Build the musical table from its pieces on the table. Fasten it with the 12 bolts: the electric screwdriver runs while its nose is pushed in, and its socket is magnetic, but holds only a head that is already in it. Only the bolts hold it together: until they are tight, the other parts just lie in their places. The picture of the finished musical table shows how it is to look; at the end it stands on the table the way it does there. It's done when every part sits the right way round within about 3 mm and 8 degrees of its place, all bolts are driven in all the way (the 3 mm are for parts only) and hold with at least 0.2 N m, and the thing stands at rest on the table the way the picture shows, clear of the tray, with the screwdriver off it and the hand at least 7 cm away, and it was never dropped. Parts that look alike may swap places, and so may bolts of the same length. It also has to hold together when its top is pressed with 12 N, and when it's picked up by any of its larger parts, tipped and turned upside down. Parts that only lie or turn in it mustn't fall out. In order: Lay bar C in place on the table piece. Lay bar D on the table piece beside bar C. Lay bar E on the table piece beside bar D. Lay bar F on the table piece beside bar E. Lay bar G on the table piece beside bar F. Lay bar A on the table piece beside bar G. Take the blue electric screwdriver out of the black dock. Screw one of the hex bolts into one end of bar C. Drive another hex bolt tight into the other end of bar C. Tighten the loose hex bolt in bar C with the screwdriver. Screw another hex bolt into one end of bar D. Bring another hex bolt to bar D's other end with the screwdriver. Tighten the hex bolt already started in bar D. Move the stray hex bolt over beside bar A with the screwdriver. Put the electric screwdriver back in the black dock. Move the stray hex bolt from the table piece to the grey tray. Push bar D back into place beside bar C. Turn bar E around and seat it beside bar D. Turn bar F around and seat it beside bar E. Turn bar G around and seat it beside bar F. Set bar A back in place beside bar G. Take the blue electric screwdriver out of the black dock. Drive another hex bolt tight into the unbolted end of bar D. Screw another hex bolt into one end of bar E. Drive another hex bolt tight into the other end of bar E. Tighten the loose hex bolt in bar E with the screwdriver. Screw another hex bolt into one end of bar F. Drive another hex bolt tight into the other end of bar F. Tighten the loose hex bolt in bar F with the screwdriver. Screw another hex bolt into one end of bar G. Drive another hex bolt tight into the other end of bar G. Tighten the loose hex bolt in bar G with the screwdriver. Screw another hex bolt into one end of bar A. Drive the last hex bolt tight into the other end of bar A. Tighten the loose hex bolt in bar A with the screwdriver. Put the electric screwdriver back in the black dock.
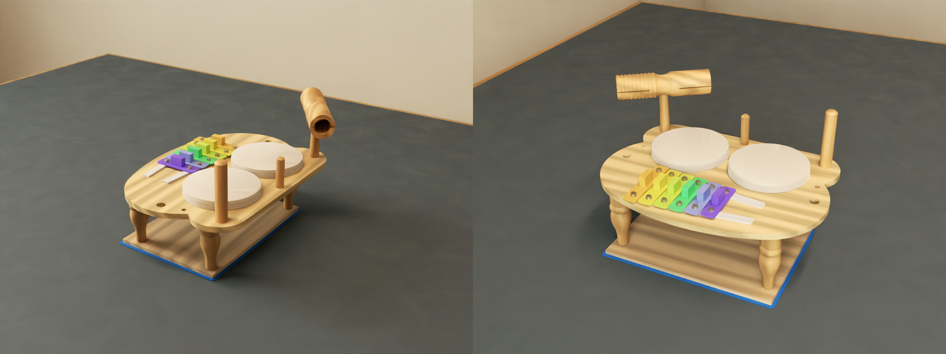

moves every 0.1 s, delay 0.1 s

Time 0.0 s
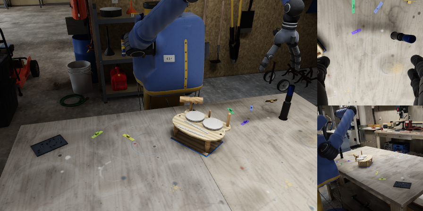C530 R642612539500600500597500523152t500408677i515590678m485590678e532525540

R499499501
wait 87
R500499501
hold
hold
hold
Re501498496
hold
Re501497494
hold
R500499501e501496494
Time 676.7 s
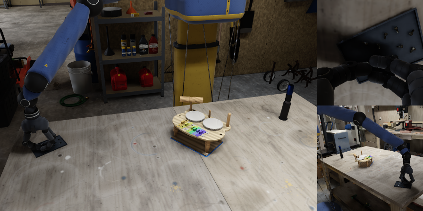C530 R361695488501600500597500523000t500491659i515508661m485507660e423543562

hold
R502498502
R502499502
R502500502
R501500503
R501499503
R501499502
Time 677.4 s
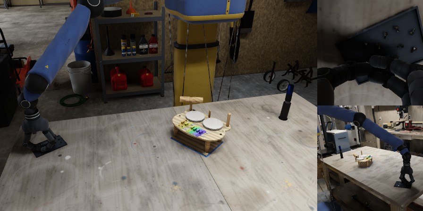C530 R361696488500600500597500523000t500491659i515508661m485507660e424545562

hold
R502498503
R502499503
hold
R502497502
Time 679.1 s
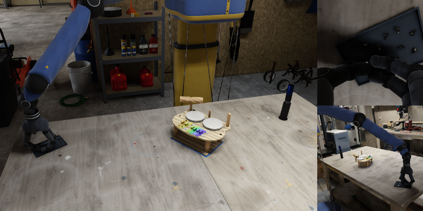C530 R361696488500600500597500523000t500489659i515509661m485507659e424545562

Rt500493500m500508501
hold
hold
Ri500501499
Rm500501500
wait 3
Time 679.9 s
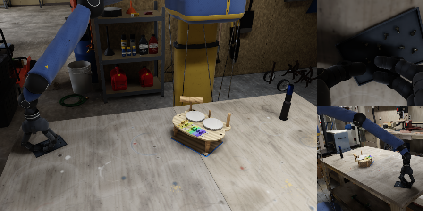C530 R361696488500600500597500523012t500482659i515517660m485516660e424545562

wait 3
R502496503
R502494503
R501490502
R501487502
R503483500
R504479496
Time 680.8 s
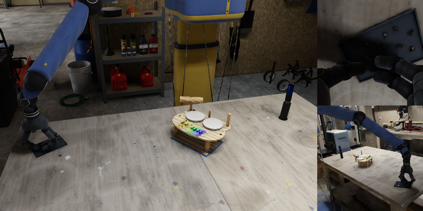C530 R361693488500600500597500523012t500482659i515517660m485516660e422541563

R504477493
R504476491
R504483493
hold
hold
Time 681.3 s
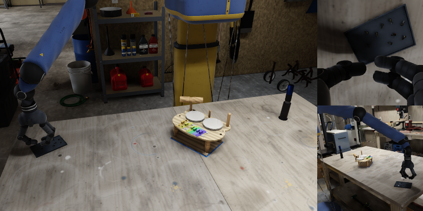C530 R363683483500600500597500523012t500482659i515517660m485516660e420533562

hold
hold
hold
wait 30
Rt500493507i500507507m500507506
Rt500473518i500528518m500528518
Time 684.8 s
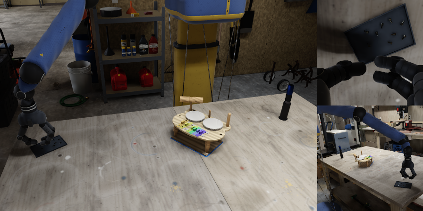C530 R363683483500600500597500523013t500482659i515517660m485517660e420534561

Rt500448520i500555520m500555520
Rt500441511i500563510m500563510
Rt500456501m500545500
Rt500476496i500523496m500524496
Rt500489497
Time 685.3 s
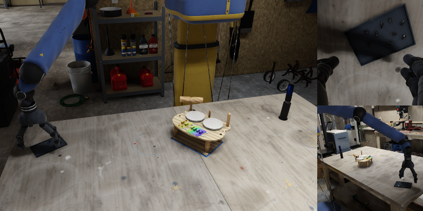C530 R363683483500600500597500523140t500419679i515582680m485582680e420534561

Rm500503499
Ri500502500
hold
R502495502t500505500i500495500m500496500
R504487503m500495500
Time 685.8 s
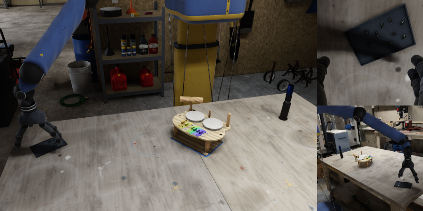C530 R363683483500600500597500523152t500408676i515591678m485590678e420533562

R508479503t500509500i500492500m500492500
R520478506500496500500t500511500i500489500m500489500
R535481508500492500500t500510500i500488500m500489500
R544486509500490500500t500508500i500489500m500489500
R547490509501488500500t500506500i500489500m500489500
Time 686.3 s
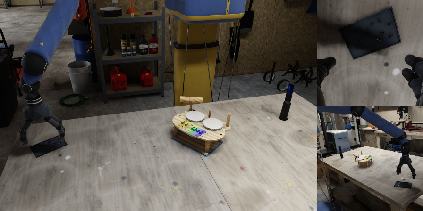C530 R372675484500600499596501529131t500422677i515576679m485576678e412522568

R549492508501486499500t500505500i500489500m500489500
R550492508501484499500t500506500i500489500m500489500
R550492509501483499500t500507500i500489500m500489500
R550492509500482499500t500508500i500489500m500489500
R549493510500481499500t500509500i500489500m500489500
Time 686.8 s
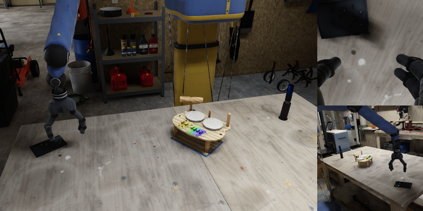C530 R398671488499600500584501554106t500432677i515559678m485560678e406514575

R548493510500481499500t500509500i500488500m500488500
R548494509501480499500t500509500i500488500m500488500
R548494509501479500500t500509500i500488500m500488500
R549493508500479500500t500509500i500488500m500488500
R548492508500479499500t500511500i500488500m500488500
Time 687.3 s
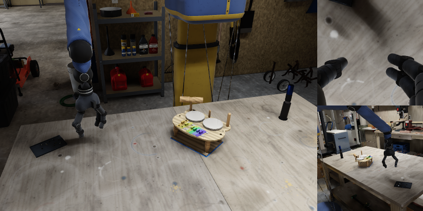C530 R427668493499600499554501584072t500446677i515540678m485541678e405511576

R548492508501478499500t500511500i500494500m500494500e509497487
R548492507501478500500t500512500i500494500m500494500
R549492508500478500500t500512500m500496500
R550493511500477499500i500499500m500499500
R550492510501477499500t500508498i500493498m500492498
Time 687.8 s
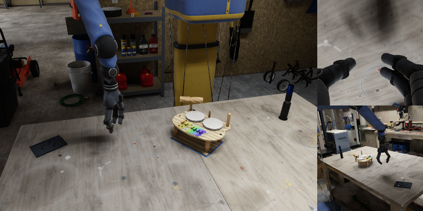C530 R451665496499600499519501598046t500462677i515530678m485531678e408510571

R549492509501478500500t500516495i500486496m500486496e512506484
R549493508500479500500t500520493i500483495m500482495
R548494508500480500500t500499501i500504501m500505501
R548494507500480500500
R550494508501480499500m500512503e521500476
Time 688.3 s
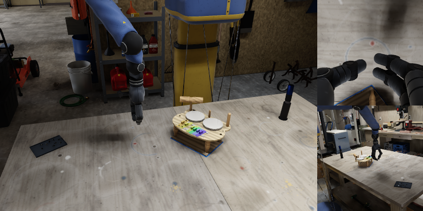C530 R480662501500600499474501596021t500477674i515520676m485520676e417511560

R549492509501481499500
R549491509500482500500
R546493511500484500500e522501478
R547495511500484500500
R547495509500485500500
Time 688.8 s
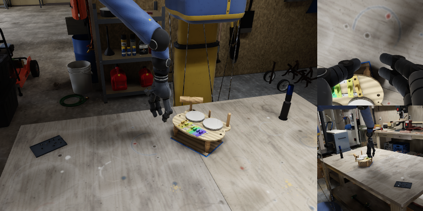C530 R504659505500600500445500583035t500470676i515528678m485528678e426511550

R547495508500487500500e528502476
R543497507500490499500
R536501506500492500500
R524507506500495500500
R513510504
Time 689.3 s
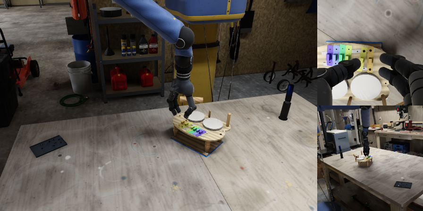C530 R529659509500600500427500568035t500470676i515528678m485528678e443513536

R504507503
R501502502
hold
hold
hold
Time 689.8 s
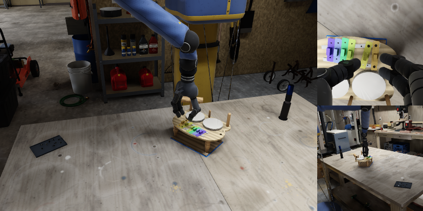C530 R531662509500600500426500568035t500470676i515528678m485528678e444515536

hold
hold
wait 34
R501500501
R501502501
R500504502
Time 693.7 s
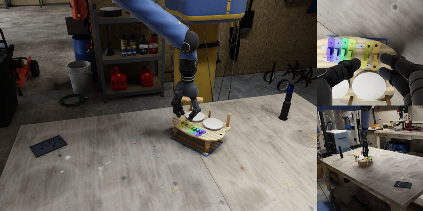C530 R531662509500600500426500568035t500470676i515528678m485528678e444515536

R500504502
R501503502e502501499
R501503502
R501503501
R500504501
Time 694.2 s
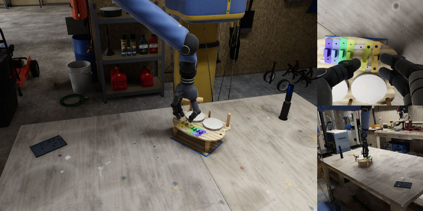C530 R530665509500600500426500568035t500470676i515528678m485528678e445516535

R501504501
R501504502
R501504501
R501504501
R501503501
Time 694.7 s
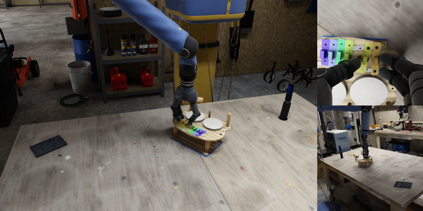C530 R531668509500600500426500568035t500470676i515528678m485528678e446518535

R501503501
hold
R500500502
R500500502
hold
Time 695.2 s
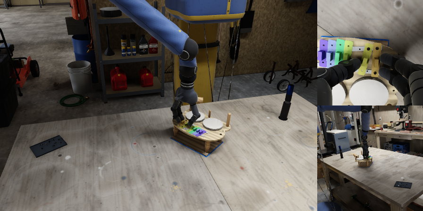C530 R531670509500600500426500568035t500470676i515528678m485528678e446519535

R501500501
R501500502
R501500502
hold
hold
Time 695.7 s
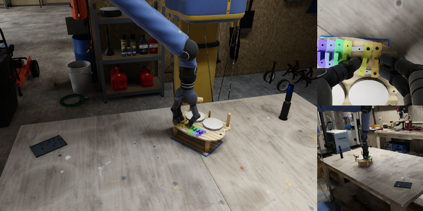C530 R531670510500600500426500568035t500470676i515528678m485528678e447519535

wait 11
Rt500504500i500496500m500496500
hold
Rt500504500i500496500m500496500
Rt500499500i500496500m500496500
Rt500498500i500501500m500496500
Rm500496500
Rm500496500
Rt500502500i500498500m500499500
Rt500506499i500495499m500497499
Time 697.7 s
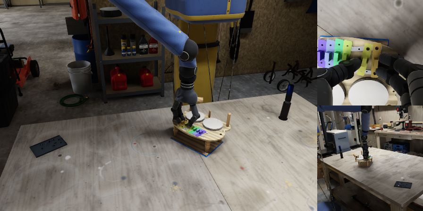C530 R531670510500600500426500568028t500472676i515524678m485522678e447519535

Rt500510497i500492498m500494498
Rt500511496i500491497m500492497
Rt500511497i500491498m500490497
Rt500511497i500491498
hold
hold
hold
hold
hold
hold
hold
hold
hold
hold
hold
hold
hold
hold
hold
hold
hold
hold
hold
hold
Ri500491497
hold
hold
hold
hold
hold
hold
hold
hold
hold
hold
hold
Rm500490496
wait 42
Rt500513496i500490497m500488496
Rt500522492i500483494m500482493
Rt500528488i500478491m500477490
Ri500478491m500476490
Rt500528488i500477491m500475490
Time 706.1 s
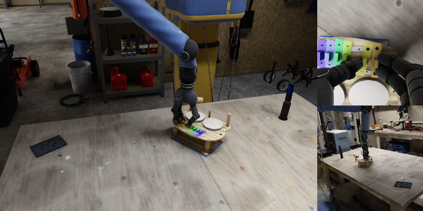C530 R531670510500600500426500568025t500474676i515522678m485521678e447519535

hold
hold
Rt500524489i500478492
Rt500512495i500486495m500491497
Ri500492498
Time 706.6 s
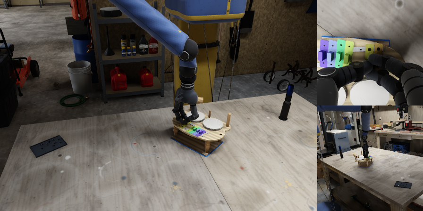C530 R531670509501600500426501568000t500494669i515505672m485499670e447519535

Rt500512495i500490497m500495499
Rt500512495i500490496
Rt500511495i500491497m500495499
R498502505
Rt500511495i500493498m500496499
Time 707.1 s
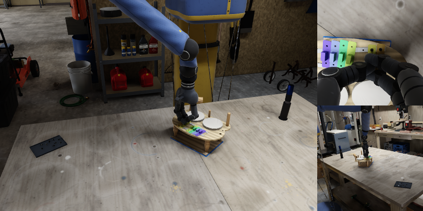C530 R531669508501600499427501568000t500499668i515498671m485494670e447519535

Rt500511495m500496499
hold
Rt500510496i500495499m500495499
Rt500508497i500495499
Rt500507498i500495499m500496499
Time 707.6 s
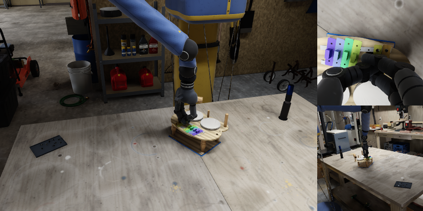C530 R531670509501600499427501568000t500507666i515492670m485490669e446519535

Rt500487509i500511507m500513507
Rt500508498i500492498m500493498
Rt500483510i500516507m500517508
Rt500511494i500489494m500490495
Rt500485508i500514506m500514506
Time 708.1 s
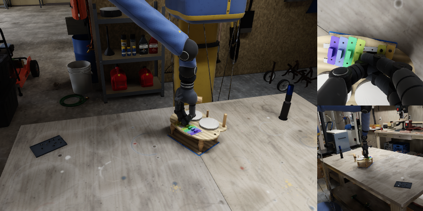C530 R530670510500600500426500568000t500506670i515493673m485493673e446519535

Rt500486506i500513505m500513505
hold
Ri500510504
hold
hold
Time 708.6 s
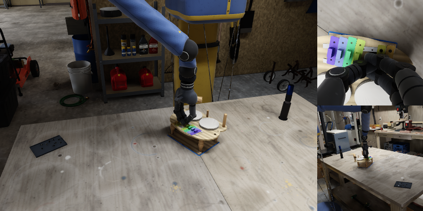C530 R530670510500600500426500568000t500502672i515498675m485499675e446519535

hold
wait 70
R501497501
R501496501
R500495501
R500495501
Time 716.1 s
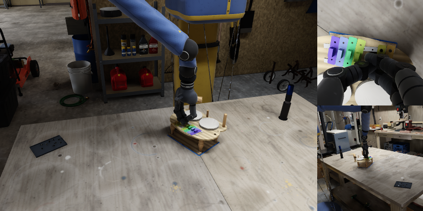C530 R530670509500600500426500568000t500501672i515499675m485499675e446519535

R501494501
R501493501
R500491501
R500489501i500509503
R500488500t500485505i500514504m500514504
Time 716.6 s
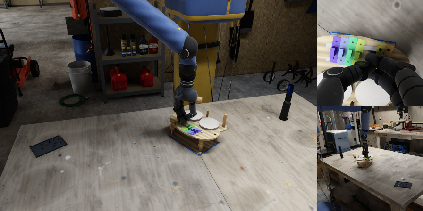C530 R530667510500600500426500568000t500501672i515499675m485499675e445517535

R500488501t500487504i500512503m500511503
R500489501t500478505i500519503m500519503
R501490501t500485505i500512503m500512503
R502492501t500478506i500519504m500519504e500495499
R501494502t500480502i500519502m500520502
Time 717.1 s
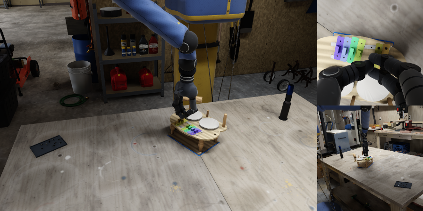C530 R530661509500600500426501568000t500489675i515510677m485510676e444515536

R501496502t500476501i500524501m500524501
Rt500475500i500526500m500526500
hold
hold
hold
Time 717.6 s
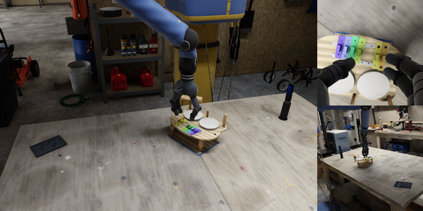C530 R530660510500600500426500568066t500455677i515543678m485543678e444513536

hold
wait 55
R501499501500499500500
R499499501500495500500
R498500501500489500500
R497500501500484500500
